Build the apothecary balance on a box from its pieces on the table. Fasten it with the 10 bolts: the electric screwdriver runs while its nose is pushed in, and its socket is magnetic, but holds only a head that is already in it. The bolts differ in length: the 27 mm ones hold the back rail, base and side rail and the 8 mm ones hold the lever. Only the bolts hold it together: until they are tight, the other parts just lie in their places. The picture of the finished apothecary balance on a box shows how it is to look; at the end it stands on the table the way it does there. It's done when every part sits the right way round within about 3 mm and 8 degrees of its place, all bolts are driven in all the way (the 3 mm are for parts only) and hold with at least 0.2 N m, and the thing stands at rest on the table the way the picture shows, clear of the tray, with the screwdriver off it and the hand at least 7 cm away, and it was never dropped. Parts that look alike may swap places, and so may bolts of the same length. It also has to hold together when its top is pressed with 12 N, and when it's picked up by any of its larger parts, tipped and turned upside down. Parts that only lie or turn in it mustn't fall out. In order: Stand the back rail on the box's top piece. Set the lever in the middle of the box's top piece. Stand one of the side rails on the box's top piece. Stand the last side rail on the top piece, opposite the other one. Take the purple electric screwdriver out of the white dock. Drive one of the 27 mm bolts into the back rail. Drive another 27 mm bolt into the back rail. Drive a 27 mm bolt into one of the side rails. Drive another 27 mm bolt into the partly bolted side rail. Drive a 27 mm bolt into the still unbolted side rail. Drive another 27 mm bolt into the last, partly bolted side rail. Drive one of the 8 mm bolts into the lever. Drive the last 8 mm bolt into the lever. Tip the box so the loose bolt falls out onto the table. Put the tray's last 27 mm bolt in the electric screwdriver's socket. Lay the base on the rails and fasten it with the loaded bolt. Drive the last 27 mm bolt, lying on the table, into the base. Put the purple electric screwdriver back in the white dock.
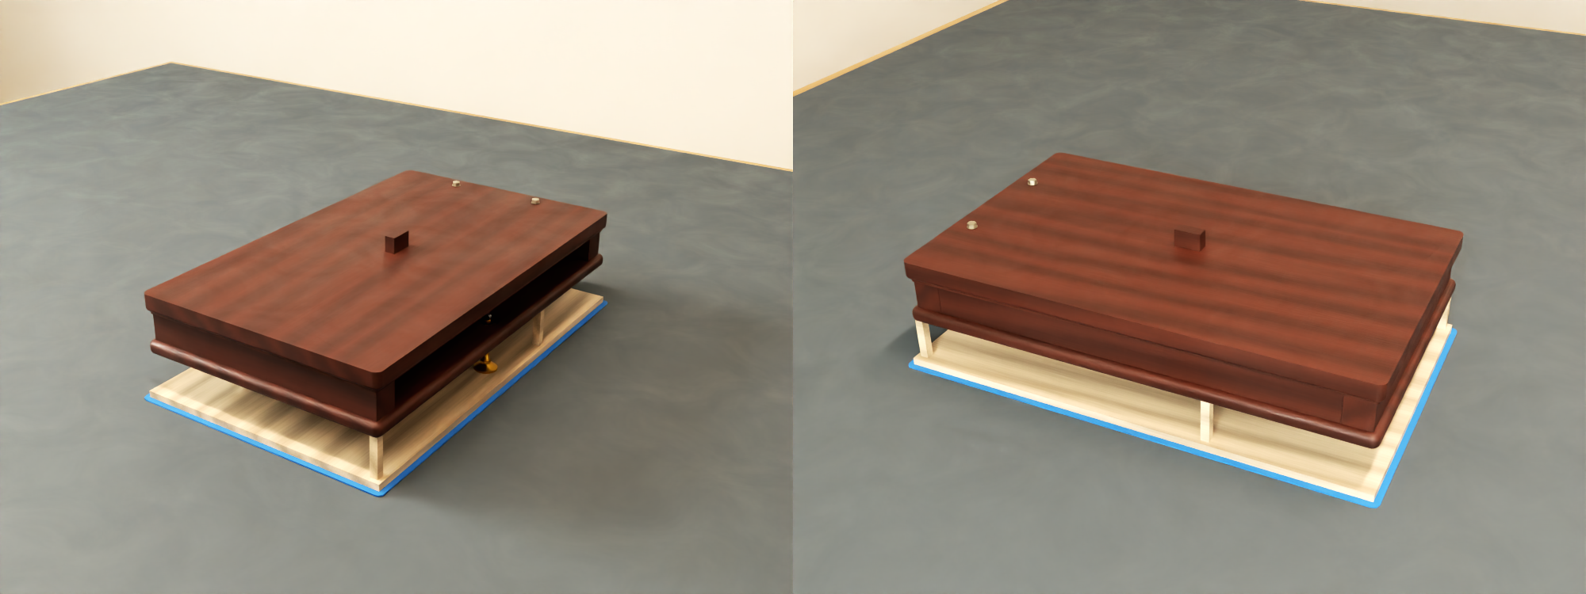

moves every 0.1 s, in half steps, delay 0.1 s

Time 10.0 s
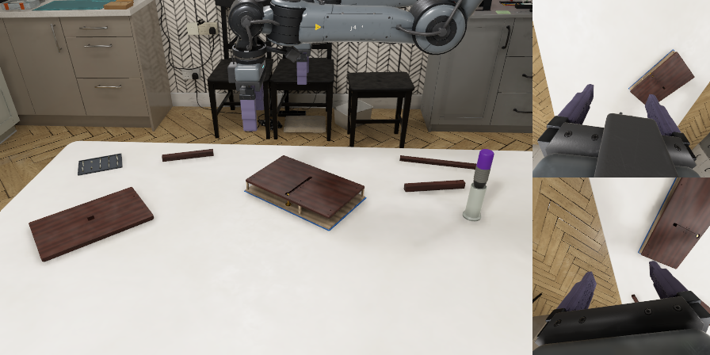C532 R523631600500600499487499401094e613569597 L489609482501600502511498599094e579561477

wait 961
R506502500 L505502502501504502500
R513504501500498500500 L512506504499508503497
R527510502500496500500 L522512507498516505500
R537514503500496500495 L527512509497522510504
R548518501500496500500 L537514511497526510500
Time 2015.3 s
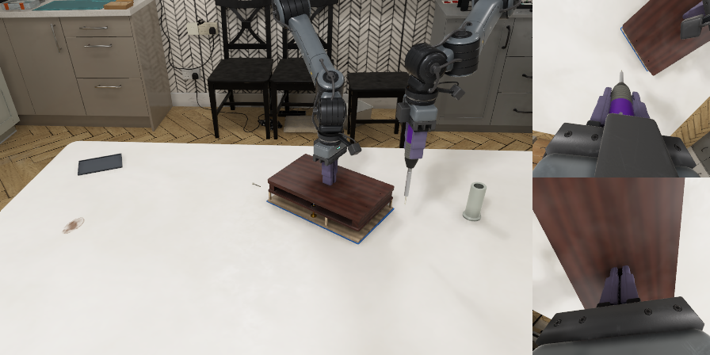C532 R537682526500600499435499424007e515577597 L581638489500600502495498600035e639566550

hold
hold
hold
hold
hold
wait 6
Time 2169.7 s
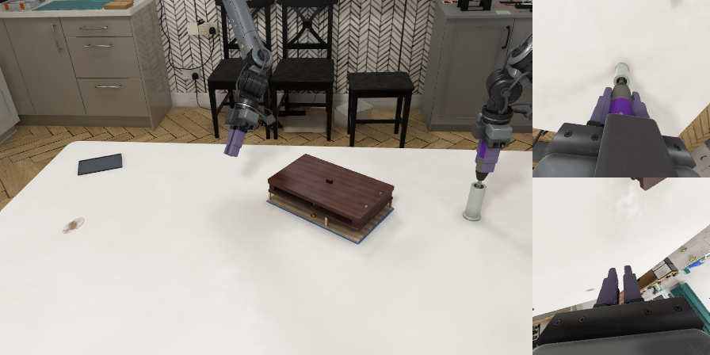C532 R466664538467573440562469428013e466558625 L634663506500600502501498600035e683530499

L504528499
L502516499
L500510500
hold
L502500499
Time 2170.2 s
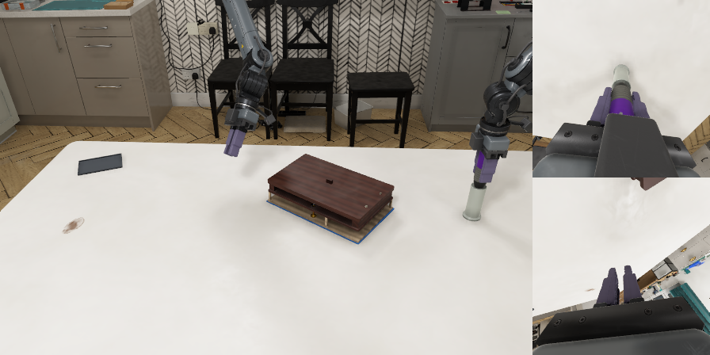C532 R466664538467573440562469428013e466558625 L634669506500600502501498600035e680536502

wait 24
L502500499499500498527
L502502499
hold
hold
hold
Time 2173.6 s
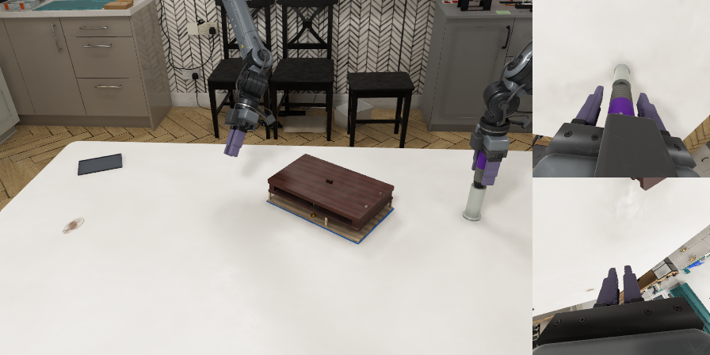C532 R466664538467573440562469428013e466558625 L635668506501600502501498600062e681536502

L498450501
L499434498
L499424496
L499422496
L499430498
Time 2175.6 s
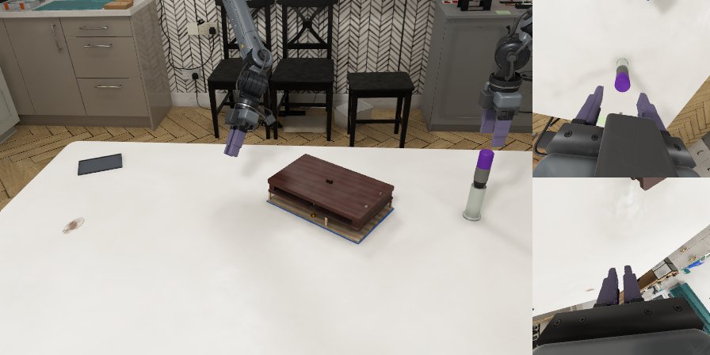C532 R466664538467573440562469428013e466558625 L634641506501600502501498600062e684513485

done
